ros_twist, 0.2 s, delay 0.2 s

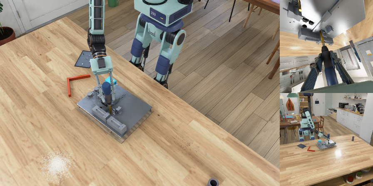R 631 296 921, 42 76 -49, -87 50 2, 29. Base. Camera 1014 911 1765, -45 -48 -75, -72 69 0

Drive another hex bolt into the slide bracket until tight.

twist: {linear: {x: 0.000, y: 0.000, z: 0.000}, angular: {x: 0.00, y: 0.00, z: 0.00}}
gripper: {position: 0.001}
cmd_vel: {linear: {x: 0.000, y: 0.000}, angular: {z: 0.00}}
